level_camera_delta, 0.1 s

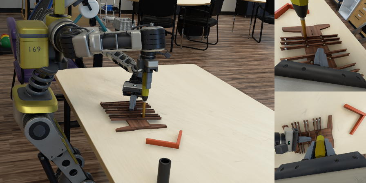R 79 546 1583, 2 100 0, 37 -1 -93, 31. L 23 685 1646, -11 62 -78, -99 0 15, 0. Base. Camera 1481, 2 34 94, 100 -7 0

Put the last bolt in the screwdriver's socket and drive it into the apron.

R500504500500500501490 L500502500500500500501 B500500500
